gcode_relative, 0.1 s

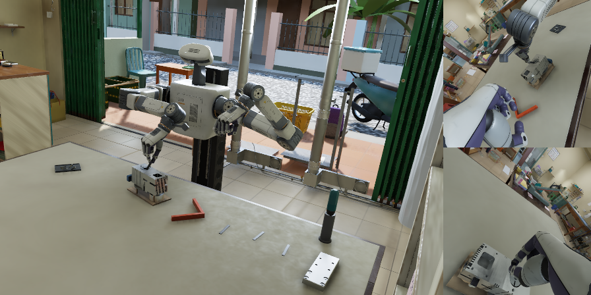R 579 130 163, 5 -7 -100, 95 -29 6, 0, tips 16 40 124, 17 52 124, 7 45 63, -10 43 56, -22 42 51. L 399 371 281, 0 0 -100, -82 58 0, 11, tips 17 -29 106, 17 -65 108, 6 -44 74, -10 -40 66, -22 -38 59. Base. Camera 1747 1083 778, -83 -45 -34, -50 86 9

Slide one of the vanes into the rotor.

T1 G91 G1 X-0.4 Y-2.3 Z1.1 A2.6 B-0.5 C-0.3 S0.0
T2 G91 G1 X0.0 Y0.0 Z0.0 A0.0 B0.0 C0.0 S11.3
